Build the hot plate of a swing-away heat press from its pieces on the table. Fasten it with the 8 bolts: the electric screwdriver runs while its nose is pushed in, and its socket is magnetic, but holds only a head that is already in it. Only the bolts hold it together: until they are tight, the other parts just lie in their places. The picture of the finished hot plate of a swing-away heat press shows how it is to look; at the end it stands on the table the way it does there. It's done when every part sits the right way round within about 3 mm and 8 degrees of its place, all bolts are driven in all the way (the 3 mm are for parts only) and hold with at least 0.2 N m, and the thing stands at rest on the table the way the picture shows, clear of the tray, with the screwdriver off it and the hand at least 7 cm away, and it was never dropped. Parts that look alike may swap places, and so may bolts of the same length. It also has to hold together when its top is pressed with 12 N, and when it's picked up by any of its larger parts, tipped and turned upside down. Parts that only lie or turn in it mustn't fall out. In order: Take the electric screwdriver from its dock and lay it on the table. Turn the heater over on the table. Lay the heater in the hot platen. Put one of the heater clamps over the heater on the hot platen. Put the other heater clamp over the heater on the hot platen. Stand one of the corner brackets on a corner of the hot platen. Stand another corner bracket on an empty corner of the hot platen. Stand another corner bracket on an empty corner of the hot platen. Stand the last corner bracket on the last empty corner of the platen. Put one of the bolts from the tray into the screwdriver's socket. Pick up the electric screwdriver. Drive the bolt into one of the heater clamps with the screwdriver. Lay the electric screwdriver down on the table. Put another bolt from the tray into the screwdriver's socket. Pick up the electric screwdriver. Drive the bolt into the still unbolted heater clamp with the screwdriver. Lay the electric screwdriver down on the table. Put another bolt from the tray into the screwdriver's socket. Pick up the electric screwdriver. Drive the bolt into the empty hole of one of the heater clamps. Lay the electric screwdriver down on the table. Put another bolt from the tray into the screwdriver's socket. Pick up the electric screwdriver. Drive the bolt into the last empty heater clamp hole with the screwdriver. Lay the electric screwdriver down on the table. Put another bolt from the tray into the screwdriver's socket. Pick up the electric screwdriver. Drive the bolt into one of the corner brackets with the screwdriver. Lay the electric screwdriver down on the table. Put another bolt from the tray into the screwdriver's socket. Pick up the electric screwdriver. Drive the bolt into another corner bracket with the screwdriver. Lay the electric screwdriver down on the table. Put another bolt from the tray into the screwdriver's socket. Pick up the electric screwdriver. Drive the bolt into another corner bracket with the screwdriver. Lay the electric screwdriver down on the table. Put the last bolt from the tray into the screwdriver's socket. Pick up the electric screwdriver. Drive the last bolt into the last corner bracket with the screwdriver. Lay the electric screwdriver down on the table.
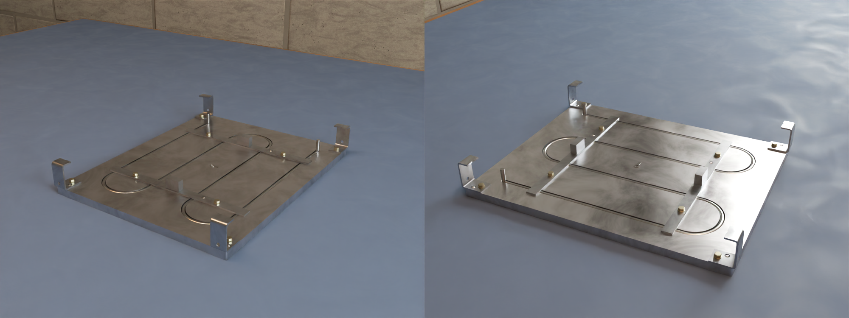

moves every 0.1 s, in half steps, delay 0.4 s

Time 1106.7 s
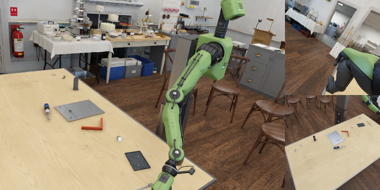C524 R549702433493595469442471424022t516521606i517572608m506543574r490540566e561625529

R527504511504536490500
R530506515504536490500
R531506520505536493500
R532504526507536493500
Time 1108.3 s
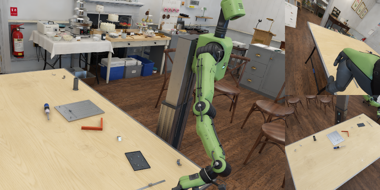C524 R577705453490599497401490511022t516521606i517572608m506543574r490540566e597629518

R525494533512516502500
R526494535512514502500
R528494537513514504500
R530494540513514504500
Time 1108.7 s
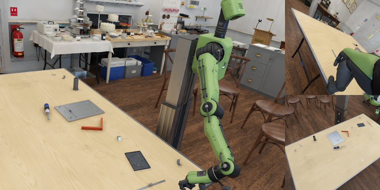C524 R586705463490599510405488527022t516521606i517572608m506543574r490540566e604627517

R532492538513512504500
R532492538513512504500
R530492538513512504500
R530492540513512504500
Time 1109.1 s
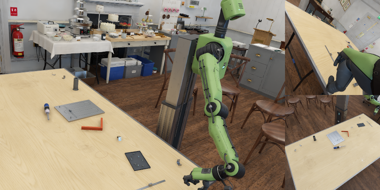C524 R591703470490598519408483536022t516521606i517572608m506543574r490540566e609626516

R528490539513510506500
R528490537513510506500
R526490535513508506500
R517492521
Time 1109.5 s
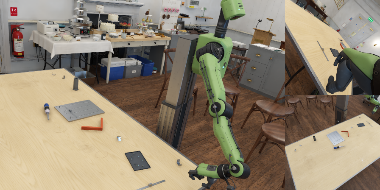C524 R598702478489595529412477542022t516521606i517572608m506543574r490540566e615624516

hold
R500500502
hold
hold
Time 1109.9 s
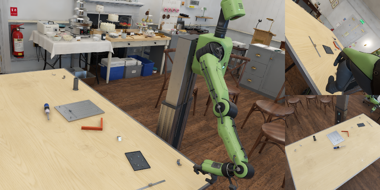C524 R604700486487591539417469546022t516521606i517572608m506543574r490540566e619623516

hold
R498498500 B505500497
R492500501500502500500 B515500491
R484502499502504500500 B529499482
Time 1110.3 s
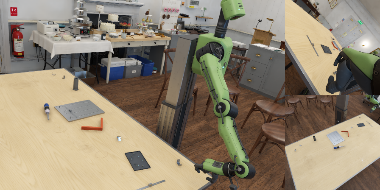C524 R605700487487591540417468546022t516521606i517572608m506543574r490540566e620623516

R474502498502506500500 B541499472
R466502498502508500500 B551498465
R467500500502506502500 B559497461
R471498501501504504500 B565496457
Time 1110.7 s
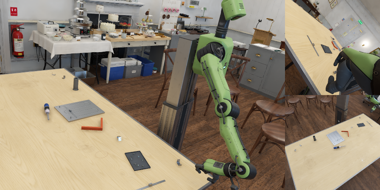C524 R606699485488591540417468547022t516521606i517572608m506543574r490540566e622623515

R482498499 B567496459
B566496461
R502502498500500500500 B563497464
R506502499 B557497468
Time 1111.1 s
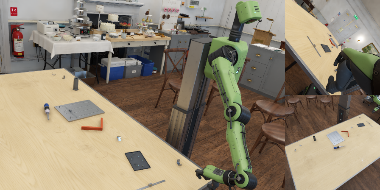C524 R603700474493590543425467557022t516521606i517572608m506543574r490540566e627619500

R513500498498500498500 B549497473
R514500498498498498500 B538498479
R521500496498496498500 B526498489
R530498493500494500500 B512499496
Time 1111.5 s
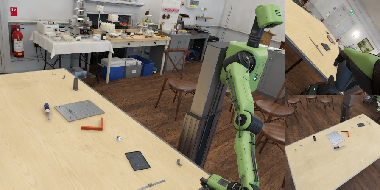C524 R606700459497590543432467565022t516521606i517572608m506543574r490540566e632619482

R527496495500494500500 B503499495
R510498500 B499499484
R480500509500504498500 B499499468
R453500514500510500500 B500499453
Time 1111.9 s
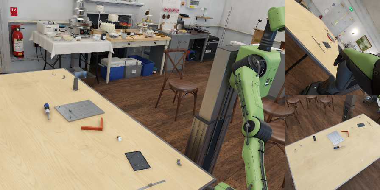C524 R612700449500591542434468568022t516521606i517572608m506543574r490540566e637620471

R443498515501508504500 B500499442
R444494517503506505500 B500499433
R456494519503504505500 B500499427
R466494519503504505500 B500499423
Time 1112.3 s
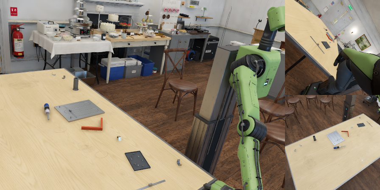C524 R604700453502590543438468571022t516521606i517572608m506543574r490540566e633621473

R478496512 B500499423
B500499426
R502500498 B500499431
R512502492498498500500 B499499440
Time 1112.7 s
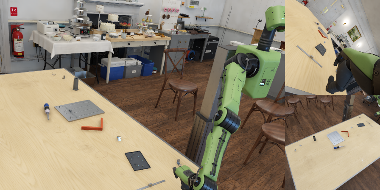C524 R570699472509590543458464583022t516521606i517572608m506543574r490540566e608619480

R521504481498498498500 B499498451
R531504473496496497500 B499498463
R539506464494496497500 B500498477
R542504456494494497500
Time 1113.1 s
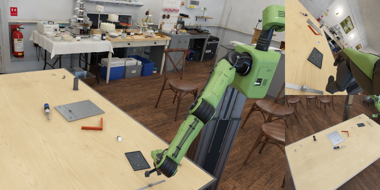C524 R547698495518590541476464590022t516521606i517572608m506543574r490540566e586619495

R542504455498492498500
R535500461500492500500
R520500479500494500500
R507498493
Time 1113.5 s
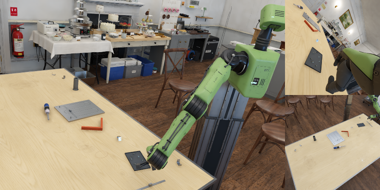C524 R545699500522590536482467593022t516521606i517572608m506543574r490540566e579619502

hold
hold
hold
hold
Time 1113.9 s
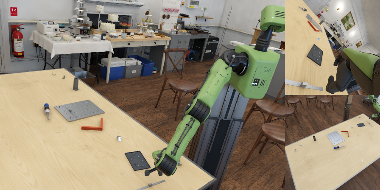C524 R551700493521590537477468592022t516521606i517572608m506543574r490540566e583624502

hold
B500500500
R500500500
R500508500
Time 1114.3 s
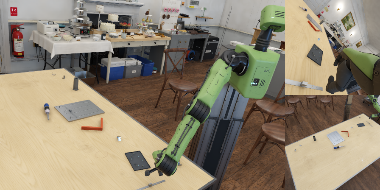C524 R551700493521590537477468592022t516521606i517572608m506543574r490540566e583624502

R500518500e500520500
R500524500e500526500
R500518500
hold
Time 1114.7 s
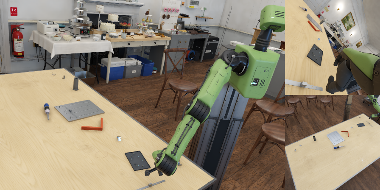C524 R551700493521590537477468592022t516521606i517572608m506543574r490540566e583624502

R502500500
hold
hold
hold
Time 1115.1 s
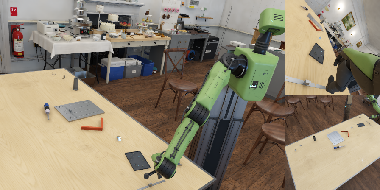C524 R551704493521591537477468592022t516521606i517572608m506543574r490540566e583627502

hold
hold
hold
hold
hold
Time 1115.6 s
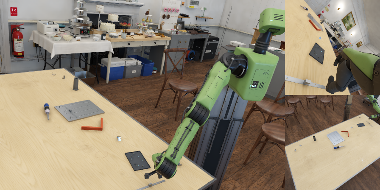C524 R551704493521591537477468592022t516521606i517572608m506543574r490540566e583627502

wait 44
R500496500501500496500
R498482500502500486500
R494474497501498480500
R491490492496494485500
R493516491490490498500
R499546492489488514500
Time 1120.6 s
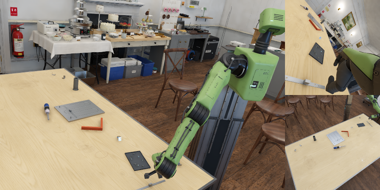C524 R551703493523590537476468592022t516521606i517572608m506543574r490540566e583627501

R509558495492486525500
R514554500493488529500
R515538505492492523500
R510518504496496513500
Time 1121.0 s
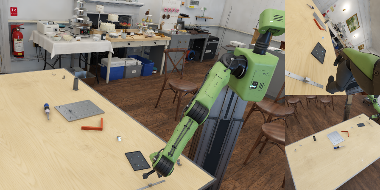C524 R550703492527590535470473591022t516521606i517572608m506543574r490540566e582625500

hold
hold
R500500500
hold
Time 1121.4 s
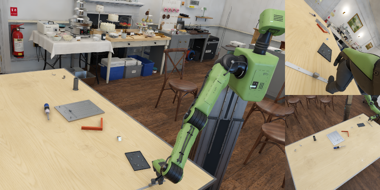C524 R552713492508594532468472590022t516521606i517572608m506543574r490540566e586639511

hold
hold
hold
hold
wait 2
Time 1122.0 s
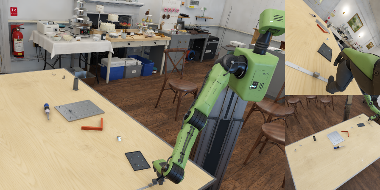C524 R552713492507595532468472590022t516521606i517572608m506543574r490540566e586640512

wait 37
R500500500t501504500i501496500
R492504499495496503500t501505500i501495500
R485510495488490508500i501495500
R479516494482484513500i500496500
R477520492477482514500t500502500i500497500
R478522488476482512500t500502500
R483524483479484506500i500499500
R492526488486490502500t500503498i501495498m500500499r500500499
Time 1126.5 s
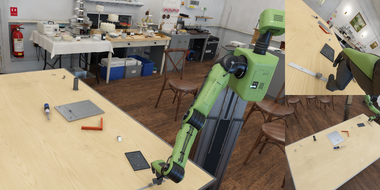C524 R550715491502596527464475590015t517526606i518567608m506543574r490540566e585642515

R499526496494498499500t501508497i502490496m500500497r500500497
R504522503t501512495i502488494m500500497
R504514503500502498500t500498502i499504502m500500501r500500501
R502508502
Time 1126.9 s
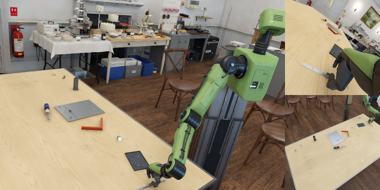C524 R545719488493599512455486588011t517528606i518565608m506543574r490540566e583647524

hold
Rt500497501
hold
hold
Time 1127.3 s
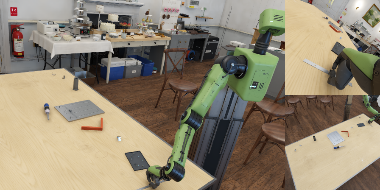C524 R546723488494599510455488589002t518534605i519559606m506543573r490540565e585647523

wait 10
R500504500
R500508500
R500510500498502498500
R500510498
R502506498
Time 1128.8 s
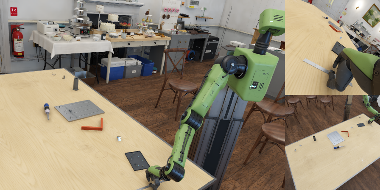C524 R546724488494599511455488589010t517529607i518564608m506543574r490541566e585647523

hold
hold
hold
R500500500
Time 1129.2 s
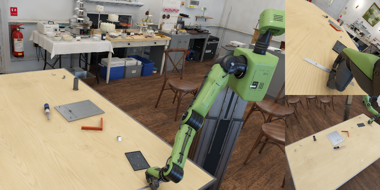C524 R546726488495599510456489589010t518529607i518564608m506543574r490541566e585646521

Rt500501500i500499500
Rt500505500i501495500
hold
Ri500495500
Rt500502500i500495500
Ri500495500
Rt500502500i501495500
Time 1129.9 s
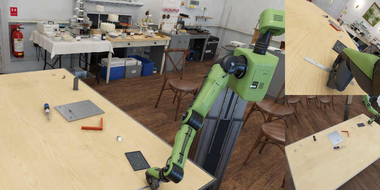C524 R546726488495599510456489589008t518530607i518563608m506543574r490541566e585646521

Rt500498500i501495500
Rt500500499i500498499
Rt501503497i501497497m500500498r500500498
Rt501507496i501495496m500500497r500500497
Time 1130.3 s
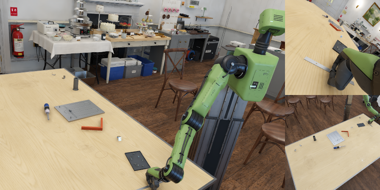C524 R546726488495599510456489589000t517534607i518557608m506543574r490541566e585646521

Rm500500497
Rt501507497i501494497m500500497r500500497
Rm500500497r500500497
Rm500500497
